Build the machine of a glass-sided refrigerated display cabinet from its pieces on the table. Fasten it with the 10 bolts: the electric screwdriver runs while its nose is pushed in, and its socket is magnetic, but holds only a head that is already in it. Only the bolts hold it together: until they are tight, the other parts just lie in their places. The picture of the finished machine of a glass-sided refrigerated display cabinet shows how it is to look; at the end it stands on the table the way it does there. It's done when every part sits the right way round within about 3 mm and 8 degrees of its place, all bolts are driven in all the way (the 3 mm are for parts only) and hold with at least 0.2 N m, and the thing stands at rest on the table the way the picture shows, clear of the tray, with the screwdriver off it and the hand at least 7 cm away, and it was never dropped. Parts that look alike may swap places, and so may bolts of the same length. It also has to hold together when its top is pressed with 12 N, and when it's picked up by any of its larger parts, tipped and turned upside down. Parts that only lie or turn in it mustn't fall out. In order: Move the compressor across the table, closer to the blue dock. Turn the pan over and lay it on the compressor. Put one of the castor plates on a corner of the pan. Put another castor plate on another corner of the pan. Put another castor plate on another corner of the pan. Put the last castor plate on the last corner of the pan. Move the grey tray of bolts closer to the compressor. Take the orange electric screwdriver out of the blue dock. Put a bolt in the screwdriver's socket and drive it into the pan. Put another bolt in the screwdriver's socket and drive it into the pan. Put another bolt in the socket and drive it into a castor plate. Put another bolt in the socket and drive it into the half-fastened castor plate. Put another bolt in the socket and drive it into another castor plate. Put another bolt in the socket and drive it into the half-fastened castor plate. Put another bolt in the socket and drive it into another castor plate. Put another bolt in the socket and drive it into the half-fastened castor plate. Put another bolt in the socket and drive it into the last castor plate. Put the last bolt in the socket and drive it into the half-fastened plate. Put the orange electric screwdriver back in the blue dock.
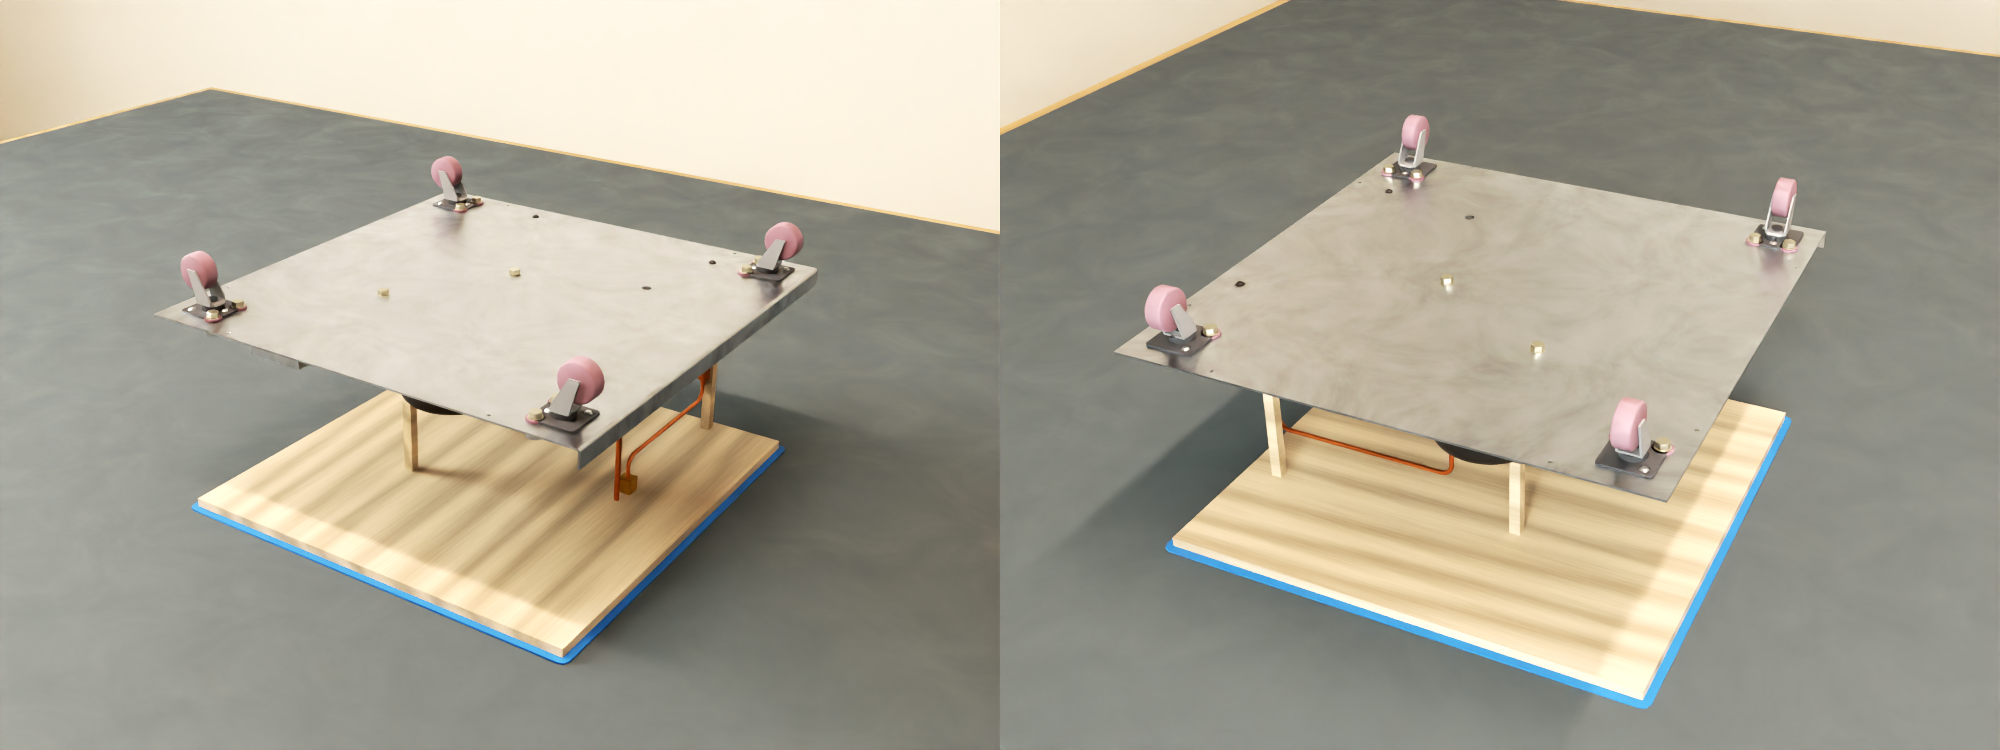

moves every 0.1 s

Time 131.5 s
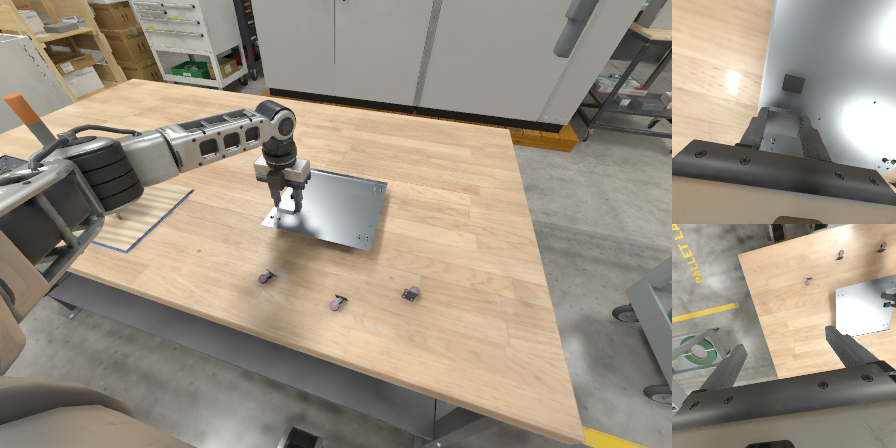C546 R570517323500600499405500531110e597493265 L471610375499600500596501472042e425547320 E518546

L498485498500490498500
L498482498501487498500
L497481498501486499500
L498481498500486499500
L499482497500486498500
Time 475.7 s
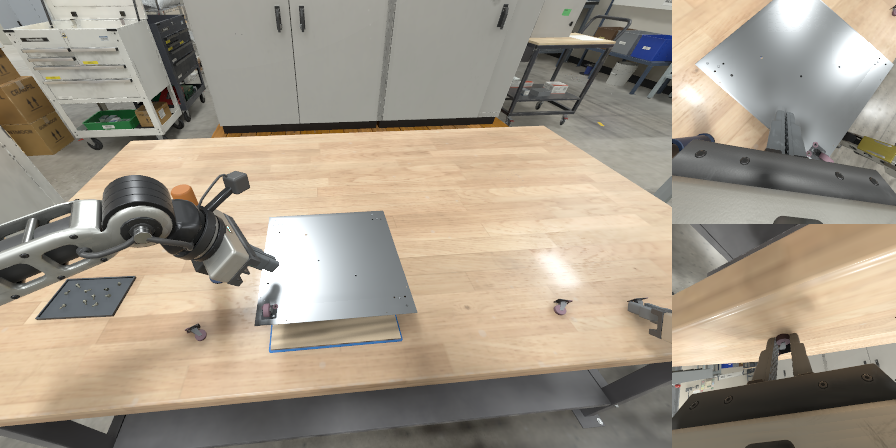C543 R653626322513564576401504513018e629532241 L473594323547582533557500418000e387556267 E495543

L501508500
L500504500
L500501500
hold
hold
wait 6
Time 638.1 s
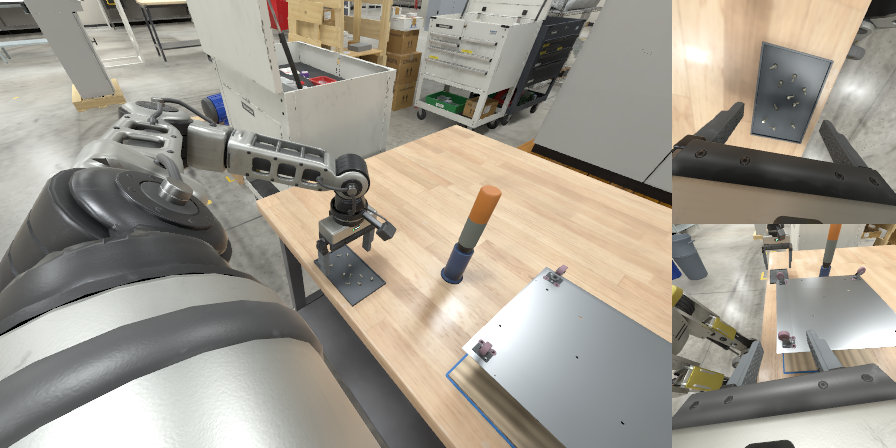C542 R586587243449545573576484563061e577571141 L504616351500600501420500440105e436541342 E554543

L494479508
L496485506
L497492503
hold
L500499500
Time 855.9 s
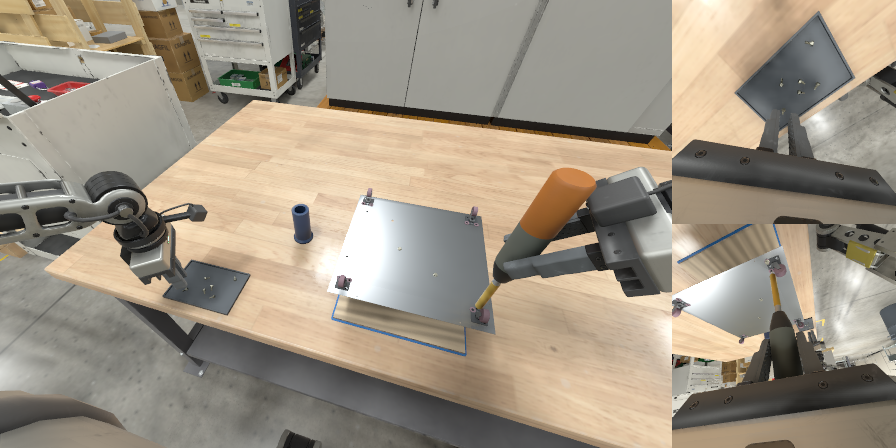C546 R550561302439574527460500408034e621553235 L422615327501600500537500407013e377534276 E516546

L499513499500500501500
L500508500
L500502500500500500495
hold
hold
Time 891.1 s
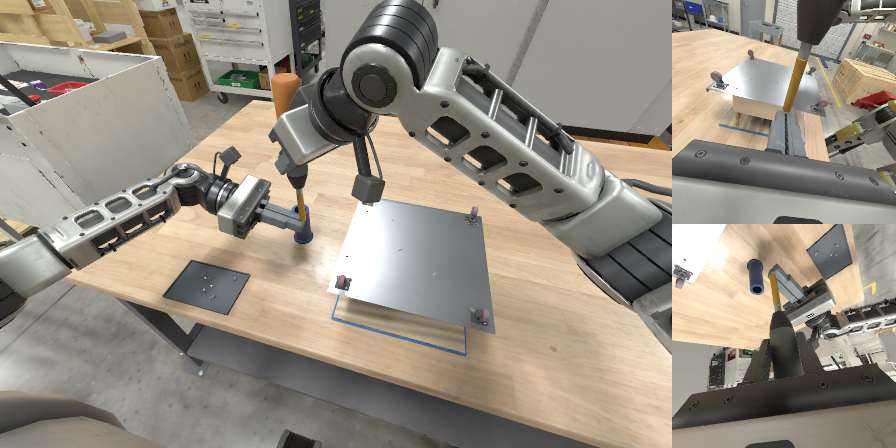C546 R483552338454573550426500433034e569545290 L485584337594525477477500403001e395565288 E516546

R501499500499517500500
R501499500500518500500
R501499500500518500500
R501499500499517500500
R501499500499515500500
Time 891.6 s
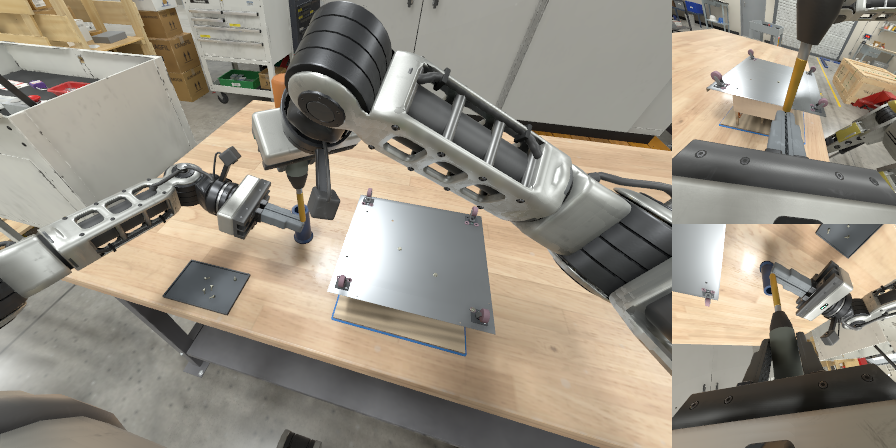C546 R484552339473574562408500461034e562543292 L485585337594525477477500403001e395565288 E516546

R501499499500511500500
R500499499500506500500
hold
R500500499499501500500
hold
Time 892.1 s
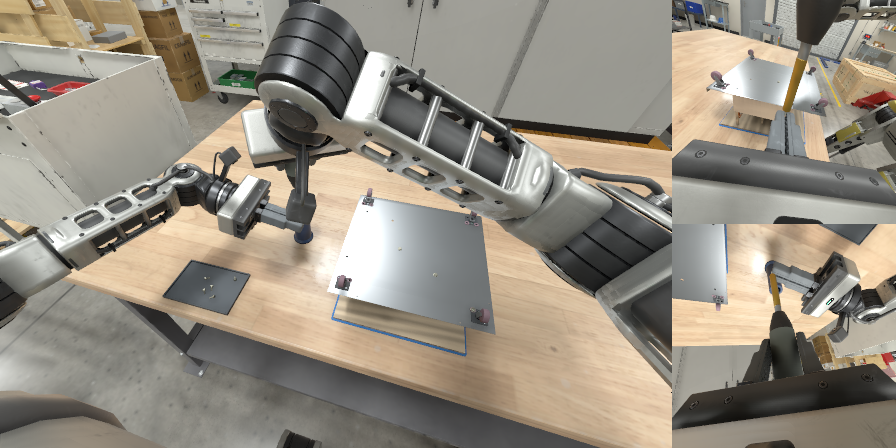C546 R484552339480574565404500471034e559542292 L484585337594525477477500403001e395565288 E516546

hold
hold
R500499499
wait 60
L500500500500500500514
L500500500500500500507
hold
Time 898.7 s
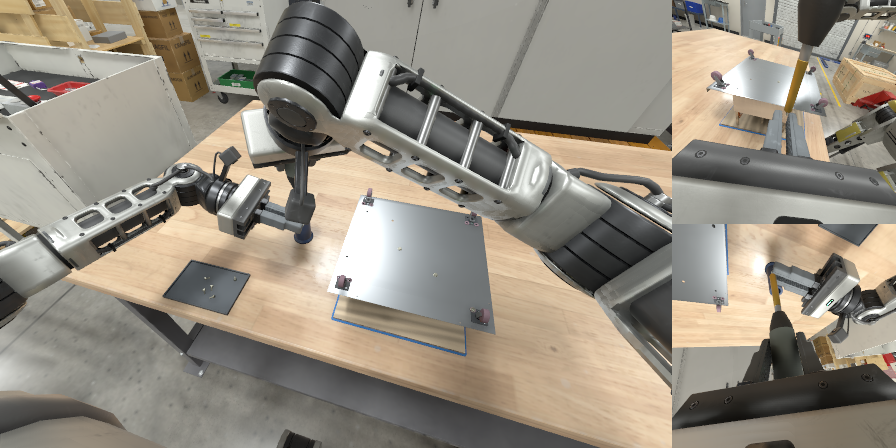C546 R484552339481574564404500472034e559542292 L484585337594525477477500403007e395565288 E516546

hold
L500500500500500500506
hold
hold
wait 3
R500496499 L497500500
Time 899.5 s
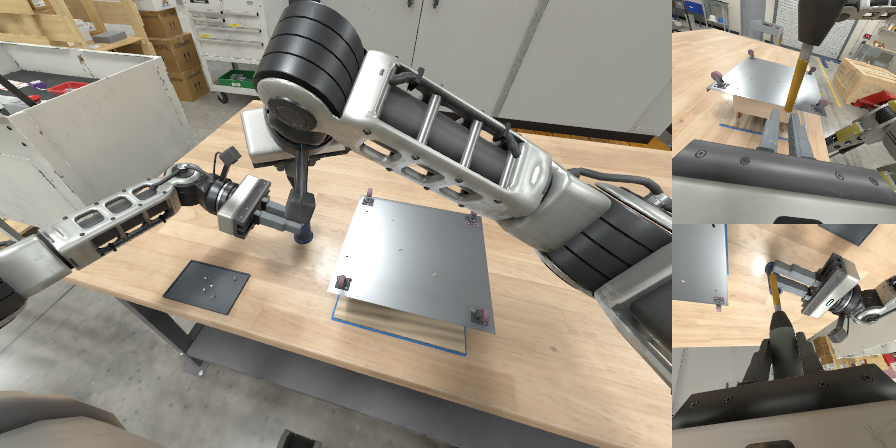C546 R484552339481574564404500472034e559542292 L484585337594525477477500403013e395565288 E516546

R501491499 L491500502
R505488494e505493501 L484501502500499503500
R511491487 L479503501500498506500
R518496479501500500500 L479506498500497510500
R524504472 L482510496500496514500
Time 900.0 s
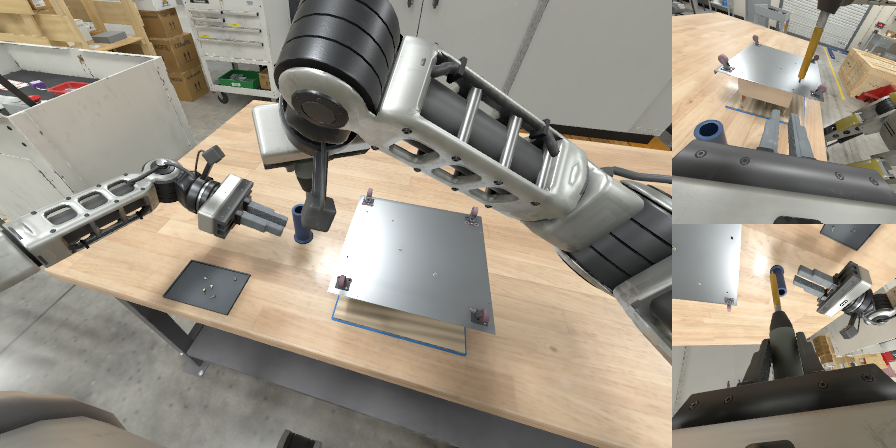C546 R490549332480574565404500471034e563542292 L475587337592536481480498402013e391560286 E516546

R527509470 L485512494500496516500
R527510470e531503492 L484514493500495517500
R524510473e532492493 L483514492500495517500
R519510478e527490494 L483514492500495517500
R513511485e520495495 L483514493500495517500
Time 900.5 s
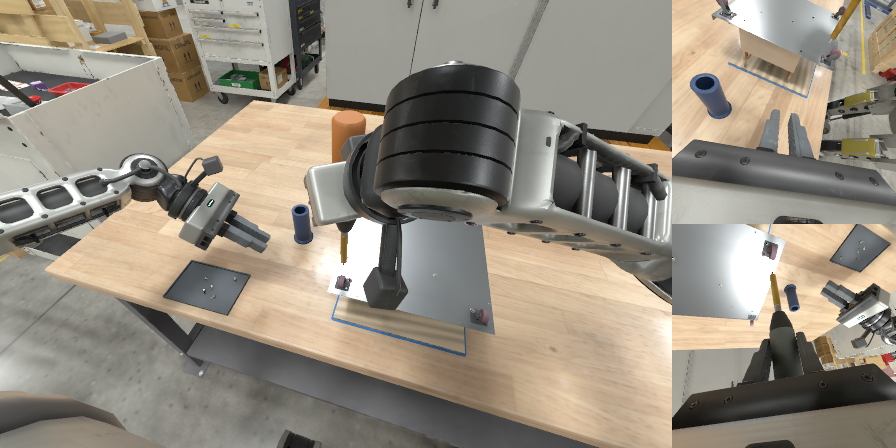C546 R502555318480574565404500471034e578543288 L466595334577563489491493401013e383549282 E516546

R508512491 L483512494500495518500
R504511495 L483513493500495518500
R502511497 L482513492500495517500
R500508498 L482513492500496517500
L482512492500496518500
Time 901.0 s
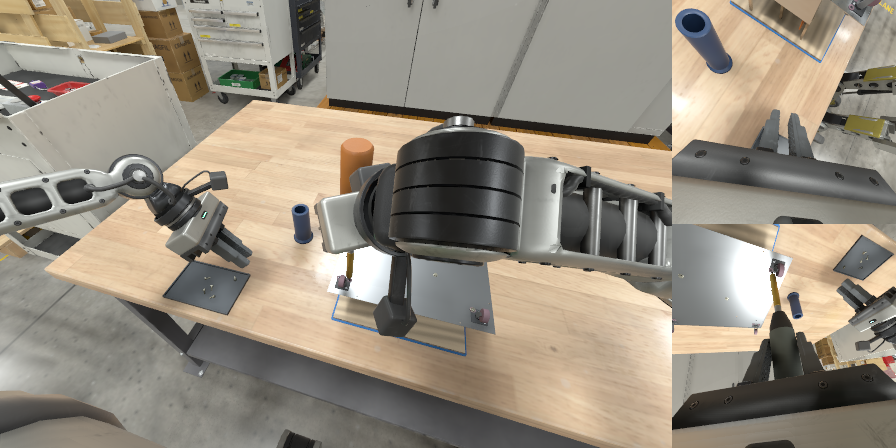C546 R504561316481574565404500472034e582545286 L456601330553585495503492400013e380541280 E516546

R500500500 L482511493500495518500
L482511493500495517500
L482511492500495517500
L482511492500495517500
L482511492500495517500
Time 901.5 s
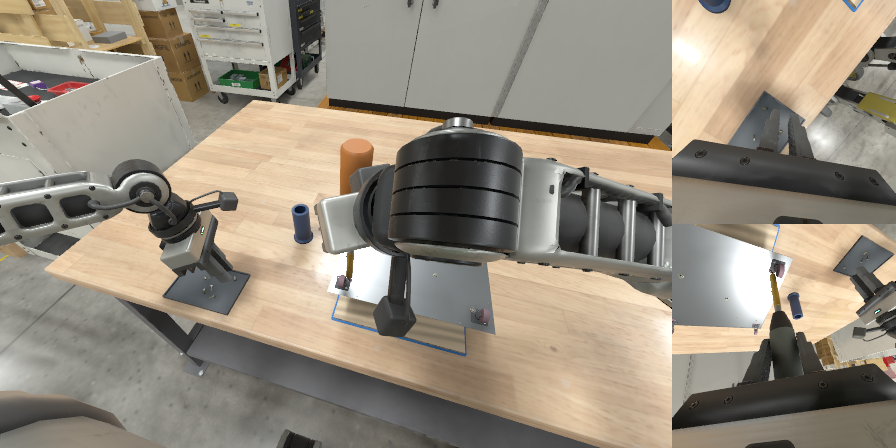C546 R504561316481574565404500472034e582545286 L447607326526597499514495401013e379540280 E516546

L483510492500495516500
L485509493500496514500
L488510495500497511500
L492512496500498508500
L495514497500499505500
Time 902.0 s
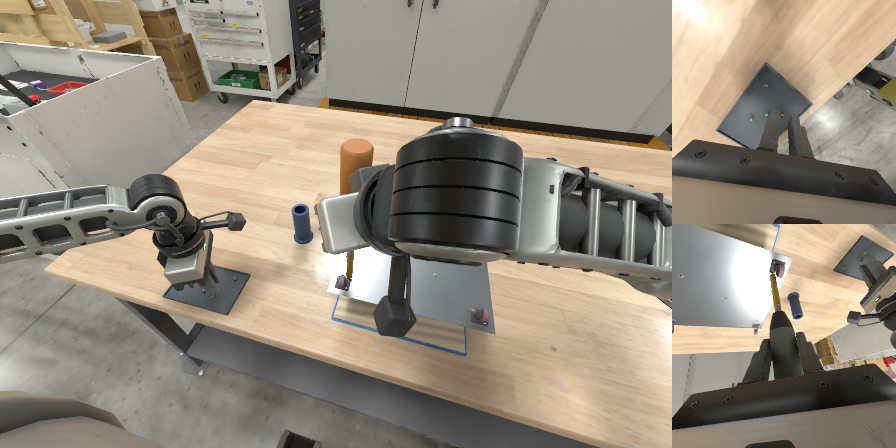C546 R504561316481574565404500472034e582545286 L440613323503600500521500402013e381543281 E516546

L497514499500499503503
L499513499
L500509499500500501495
L500504500
L500501500
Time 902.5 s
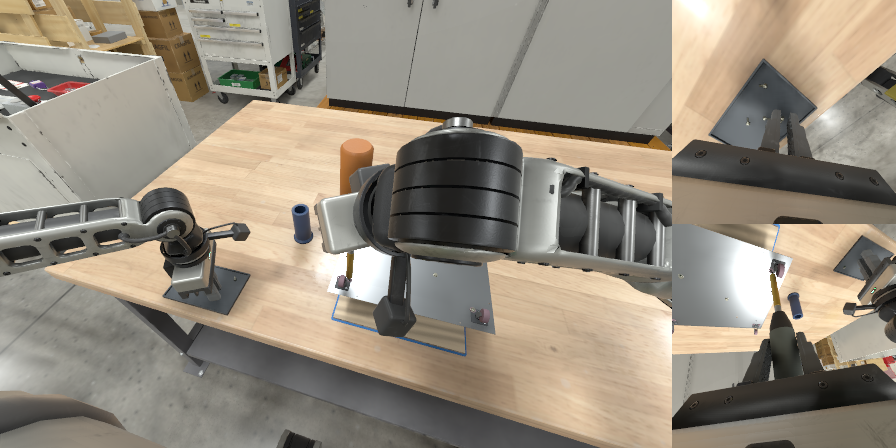C546 R504561316481574565404500472034e582545286 L439619322499600500522500402011e382546282 E516546

hold
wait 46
R501500501
R502502502
R501503502
R500503501
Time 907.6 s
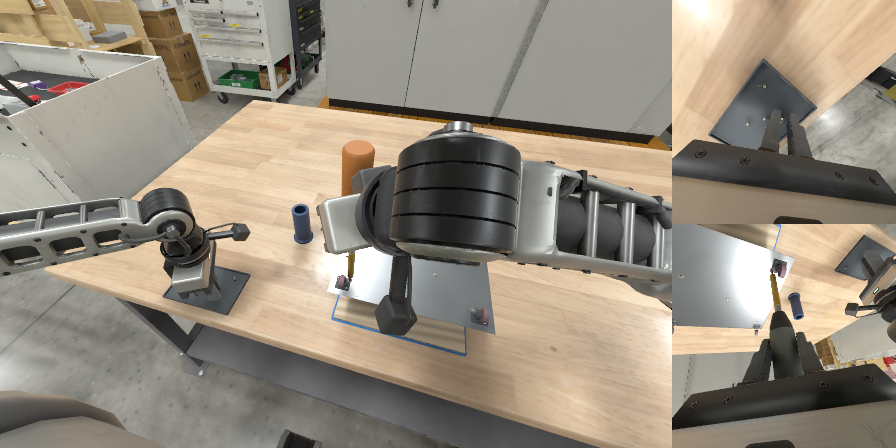C546 R504561316481574565404500472034e583545285 L439618322499600500522500402011e382546282 E516546

R500502500
R501502500
R500502500
R500502499
R500502500
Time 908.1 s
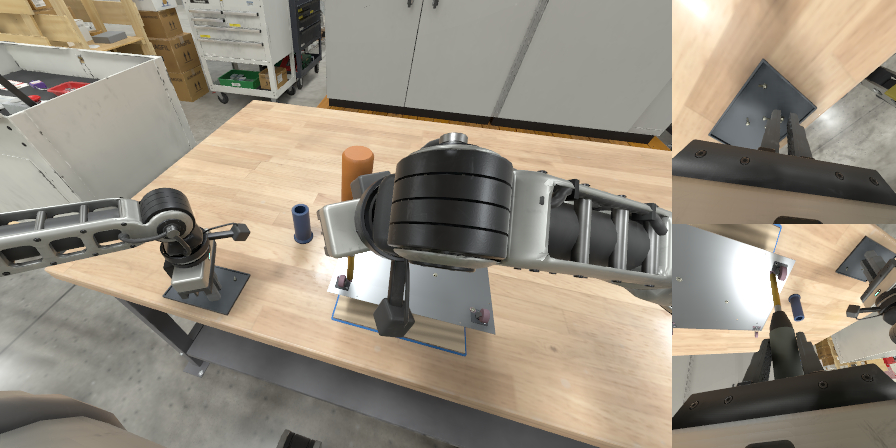C546 R504563317481574565404500472034e583546285 L439618322499600500522500402011e382546282 E516546

R500501500
hold
R500499500
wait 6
R500499499501500500500
hold
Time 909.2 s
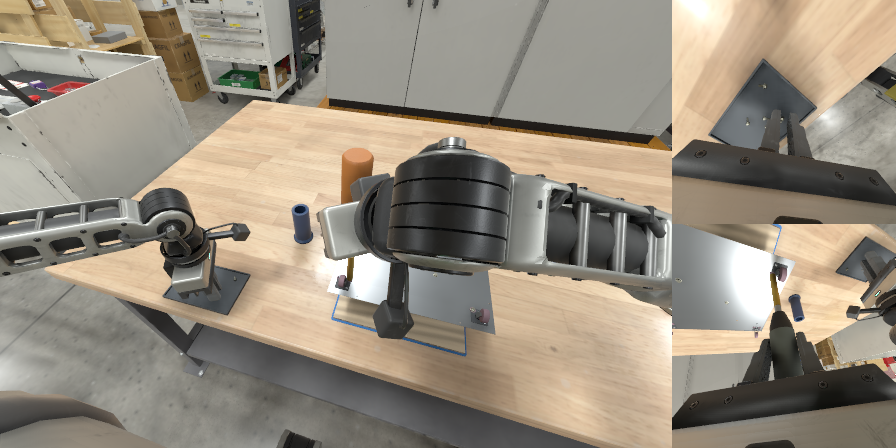C546 R504564316481574565404500472034e583547285 L439618322499600500522500402011e382546282 E516546

R500499500
hold
hold
hold
hold
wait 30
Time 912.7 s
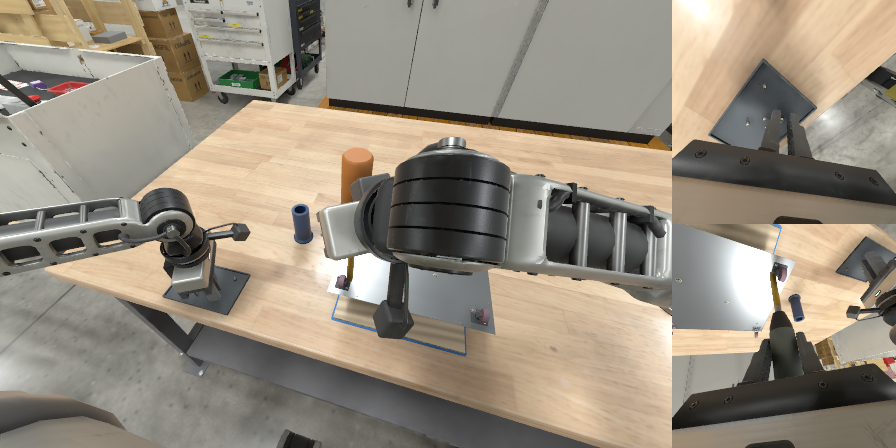C546 R504564317481574565404500472034e583547285 L439618322499600500522500402011e382546282 E516546

hold
hold
L500501500500501500500
L500501500500502500500
L500501500500503500500
L500501500500503500500
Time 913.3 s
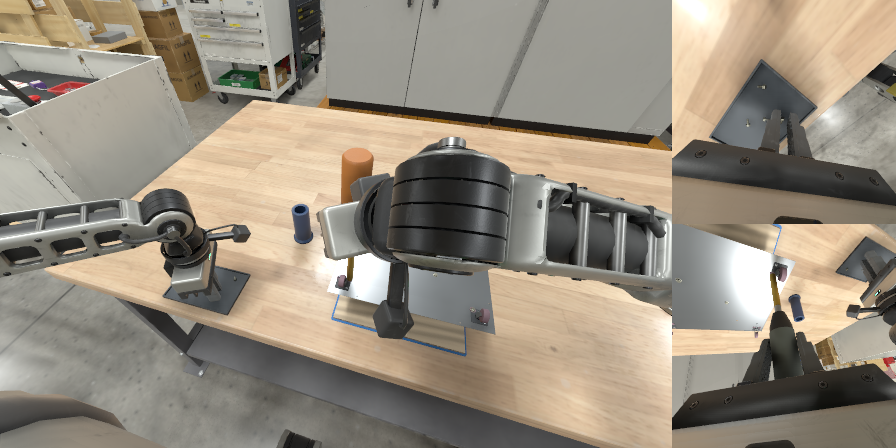C546 R504564317481574565404500472034e583547285 L439619322499600500519500402011e382546282 E516546

L500501500500502500500
L500501499500502500500
L500501499500503500500
L499501500
L499501500500502500500
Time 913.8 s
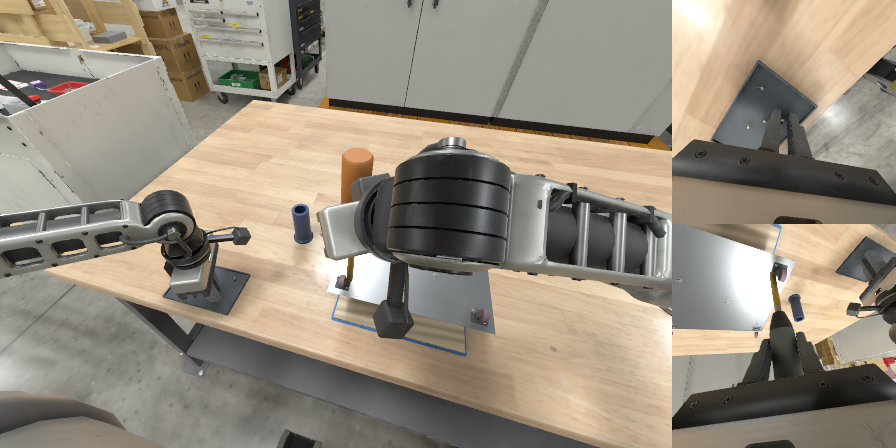C546 R504564317481574565404500472034e583547285 L439619322499600500515500401011e382546282 E516546

L500502499500502500500
L500503499500502500500
L500503500
L500504500
L500504500
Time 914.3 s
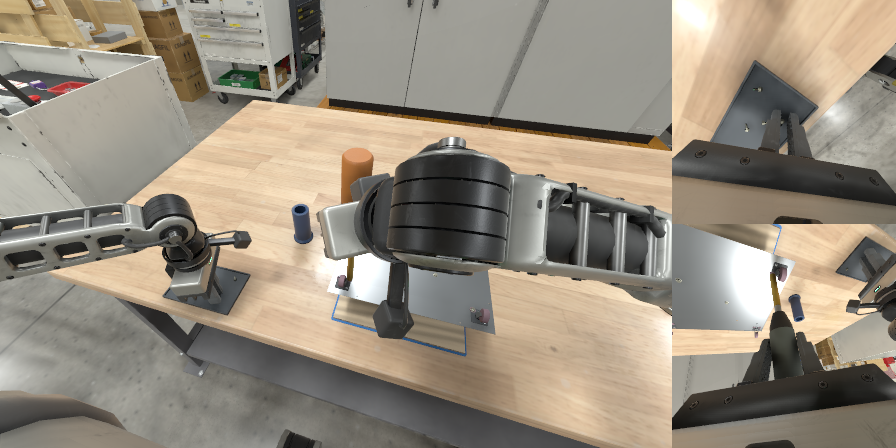C546 R504564317481574565404500472034e583547285 L439621322499600500512500401011e382547282 E516546

L500503500
L500503500
L500504500
L500500500
hold
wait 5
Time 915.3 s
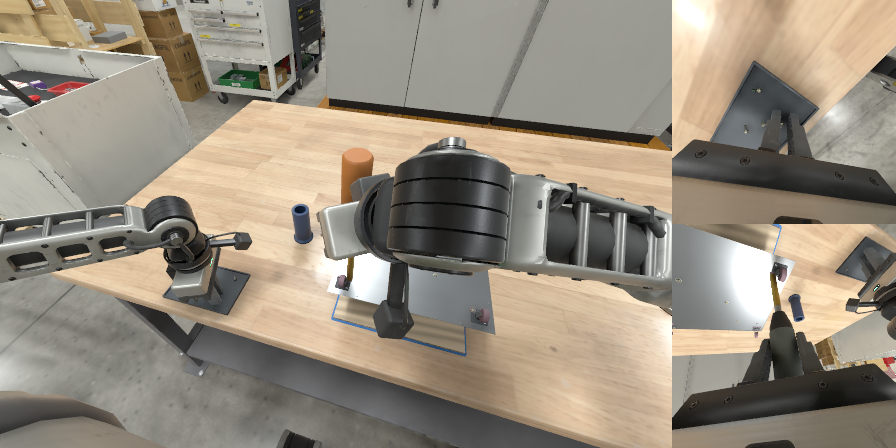C546 R504564317481574565404500472034e583547285 L439622322499600500513500401011e382547282 E516546

L500500500500500500497
hold
L500499501500500500497
hold
hold
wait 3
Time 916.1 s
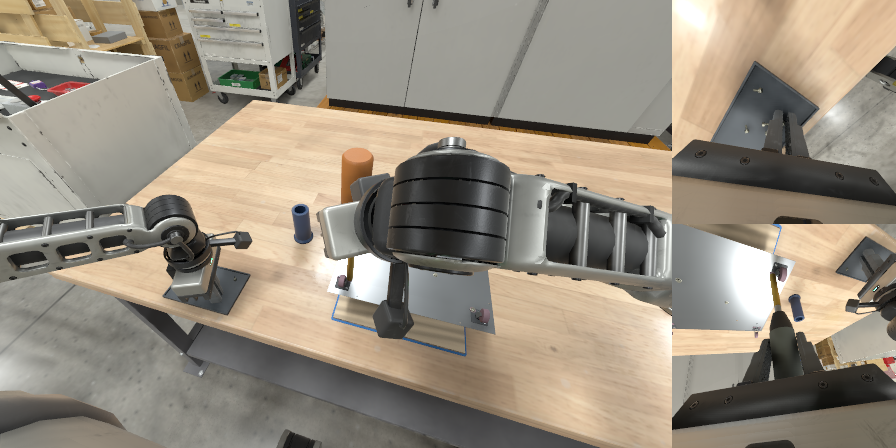C546 R504564317481574565404500472034e583547285 L439622322499600500513500401006e382547282 E516546

L500500499500501500500
L501500499500506500500
L503500498500511500500
L504500498500514500500
L504500498500515500500
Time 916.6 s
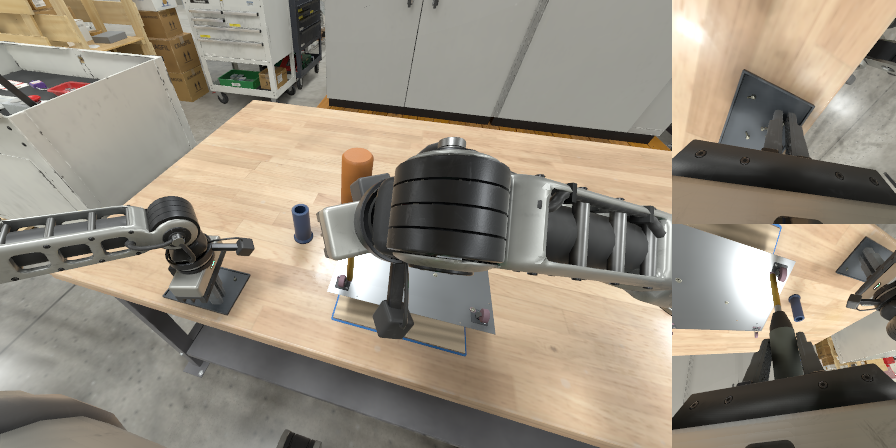C546 R504564317481574565404500472034e583547285 L440622322499600500495500400006e383548282 E516546

L504500498500515499500
L504500498500515499500
L504500498500514500500
L504500498500512500505
L502500498500508500500
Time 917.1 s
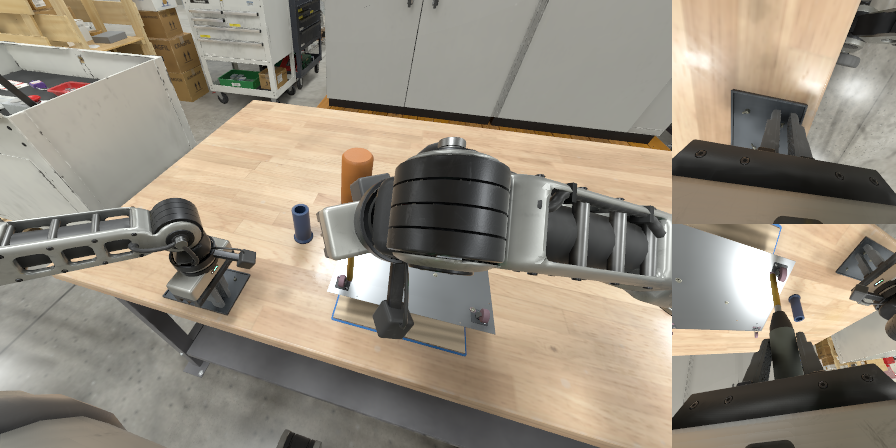C546 R504564317481574565404500472034e583547285 L442622321500600500470500405011e383548283 E516546

hold
hold
hold
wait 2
L497500501
L493500502
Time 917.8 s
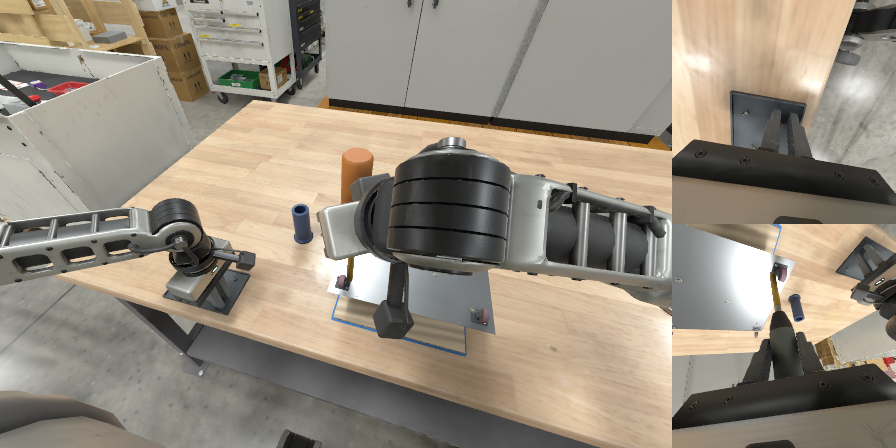C546 R504564317481574565404500472034e583547285 L442622321500600500469500405011e383548283 E516546

L492500503
L492500503
L492500502
L493500501
L496500501
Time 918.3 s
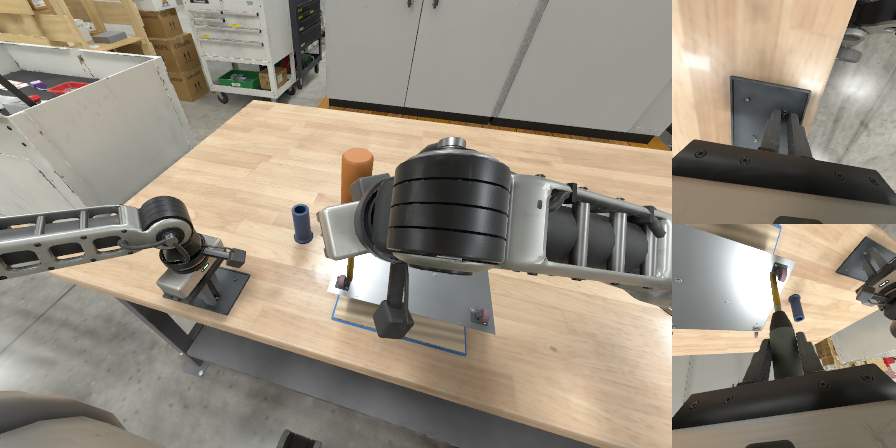C546 R504564317481574565404500472034e583547285 L437622322500600500469500405011e381545281 E516546

hold
hold
hold
hold
hold
hold
L500501500
L500502500
L500502500
L500500500
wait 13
L500500500500500500503
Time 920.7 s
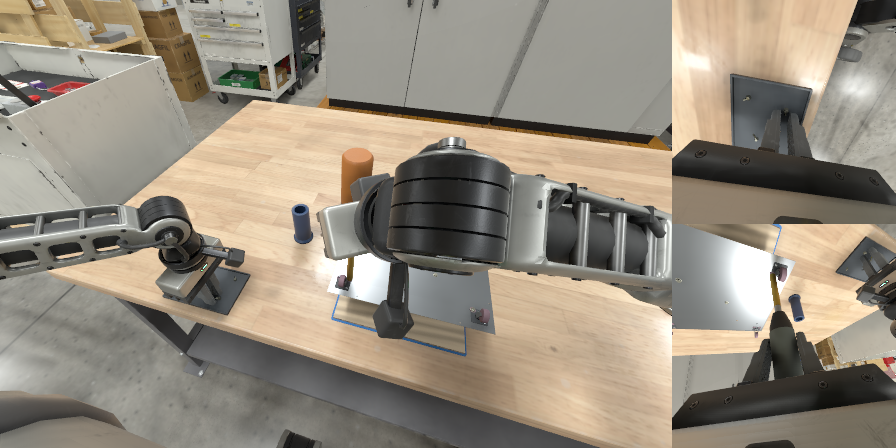C546 R504564317481574565404500472034e583547285 L437622322500600500469500405011e381545281 E516546

R500500500 L500500500500499500500
R500501499 L500500499500497500495
R500502499 L500500499500494500500
R500503500 L499500500500492500500
R500504500 L499500500500493500500
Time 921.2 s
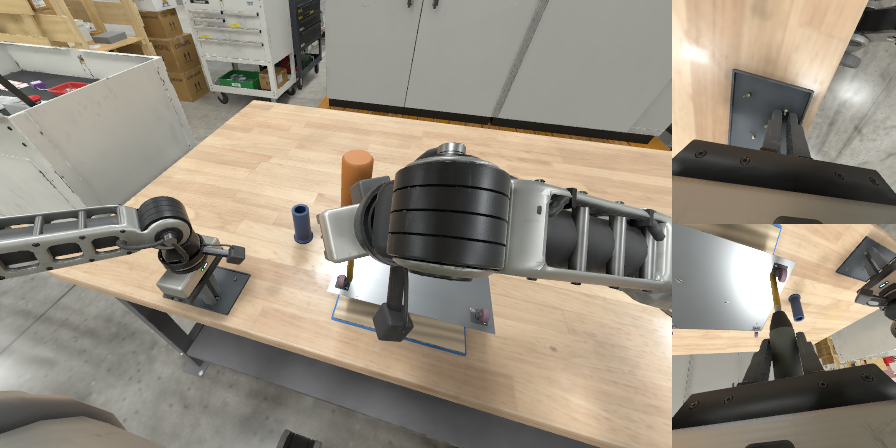C546 R504564316481573565404500472034e583547285 L437622322500600500477500403008e381545281 E516546

R500504500 L500500500500494500500
R500504500
R500504500 L500500500500499500500
L500500500500500500497
hold
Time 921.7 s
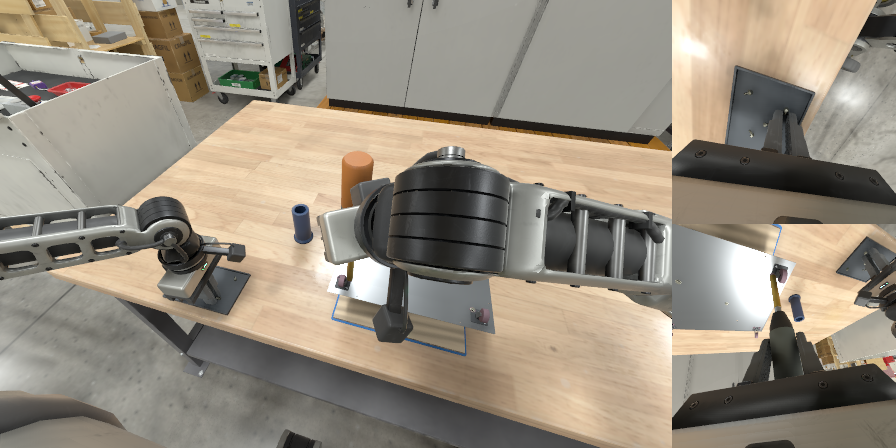C546 R504564316481573566404500472034e583547285 L437622322500600500482500402002e381545281 E516546

hold
L500500501500500500497
hold
hold
L500500500500500500505
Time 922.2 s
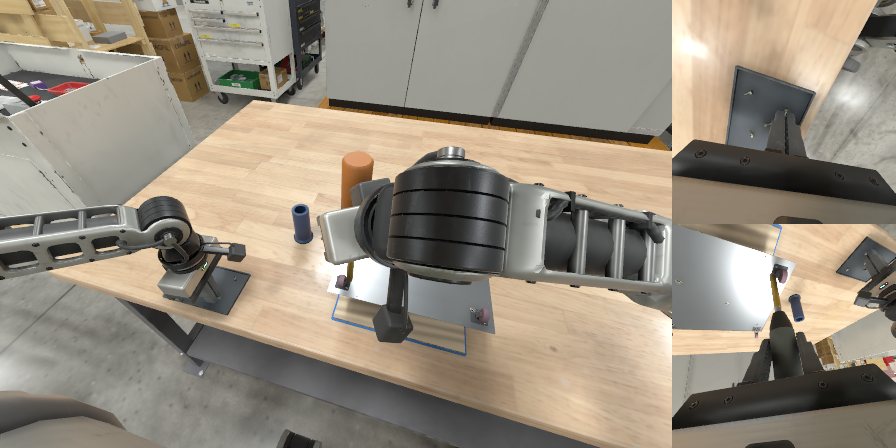C546 R504565316481573565404500472034e583547285 L437622322500600500482500402001e381545281 E516546

hold
hold
hold
R500504500
hold
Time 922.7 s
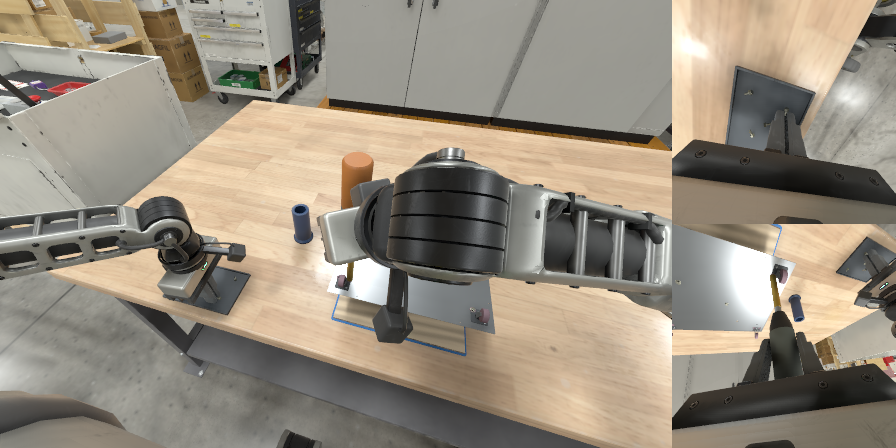C546 R504565316481573566404500472034e583547284 L437622322500600500482500402002e381545281 E516546

hold
hold
hold
hold
hold
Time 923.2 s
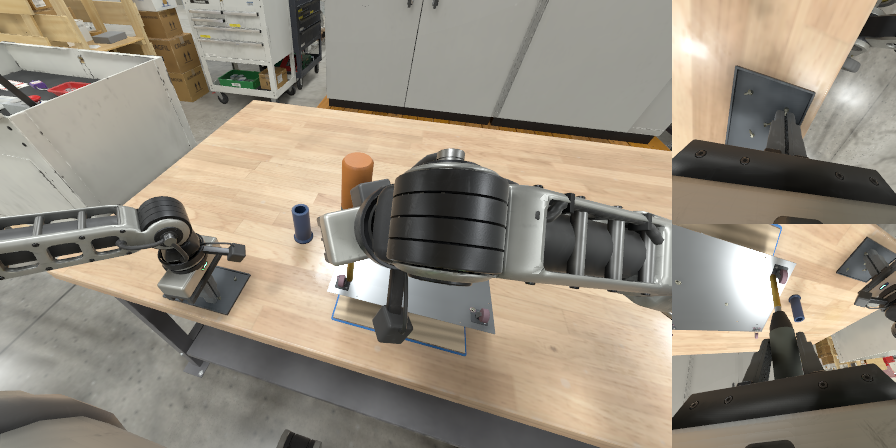C546 R504565316481573566404500472034e583547284 L437622322500600500482500402002e381545281 E516546

R500504500 L500498500
L500494500
L500490500
L500487500
L500487500
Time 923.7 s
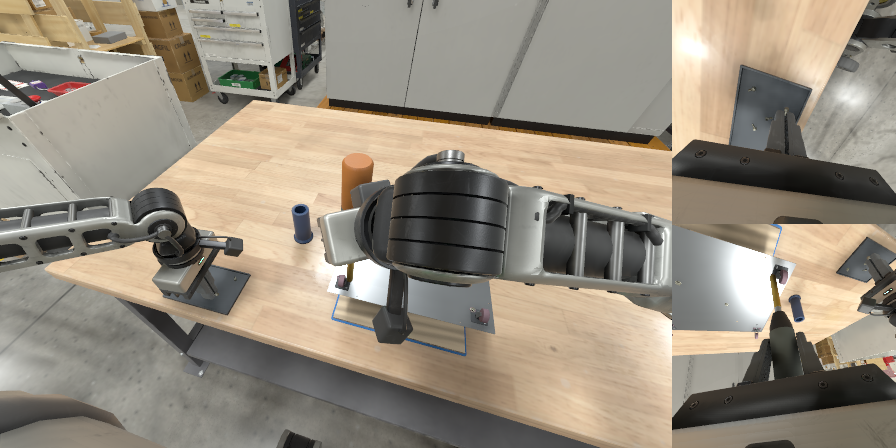C546 R504565316481573566404500472034e583548284 L437617322500600501482501402002e381543281 E516546

L500490500
R500504500 L501494500
hold
L500500501
hold
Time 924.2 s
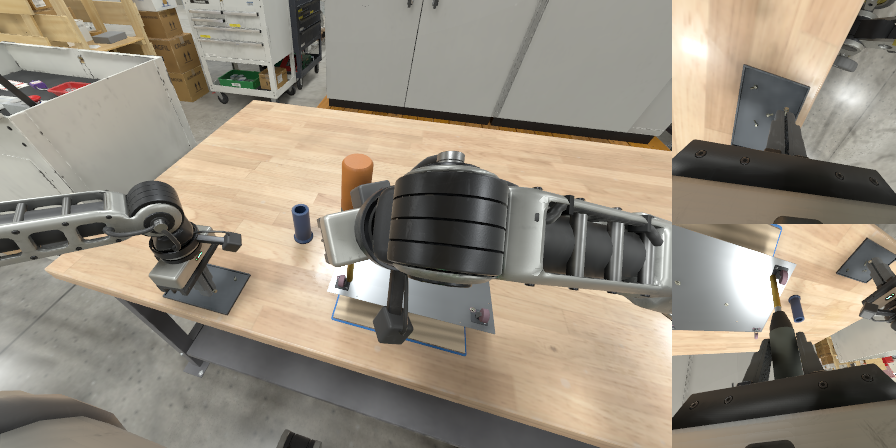C546 R504565316480573565404500471034e583548284 L437615322500600500482500402002e380542281 E516546

hold
R500504500
L500500500
hold
hold
R500504500
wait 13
R500503500 L501500500500500500490
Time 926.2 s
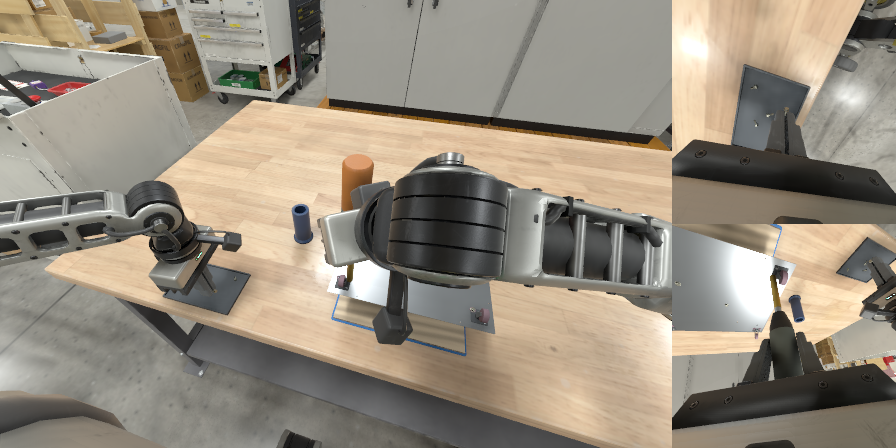C546 R504565316480573566404500472034e583548284 L437615322500600500482500402002e380542281 E516546

R500498500 L503498501499500498500
R498493502 L507497503499500495500
R494487506 L511495504498500492500
R489478511 L514493504498500489500
R483478518 L518491505497501486500
